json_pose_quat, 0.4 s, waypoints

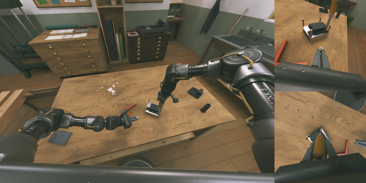R 534 -172 215, 1 1 -100, -75 66 0, 34. L 454 25 109, 41 -75 -51, -88 -48 0, 4. Base. Camera 129 3 802, 66 2 -75, 3 -100 0
{"right": {"position": [0.534, -0.172, 0.215], "rotation": [0.006, -0.410, 0.912, 0.004], "gripper": 0.034}, "left": {"position": [0.454, 0.025, 0.109], "rotation": [0.252, 0.747, -0.445, 0.424], "gripper": 0.004}, "base": [0.000, 0.000, 0.000]}

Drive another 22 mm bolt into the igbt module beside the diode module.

{"right": {"position": [0.534, -0.172, 0.224], "gripper": 0.000}, "left": {"position": [0.454, 0.025, 0.110], "gripper": 0.000}}
